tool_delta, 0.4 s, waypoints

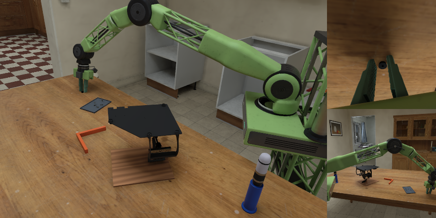R -450 643 1329, -7 98 -16, 91 -1 -42, 22. Base. Camera 643, 3 48 88, 100 -5 0

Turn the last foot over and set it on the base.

R500500500500500500493 B500500500
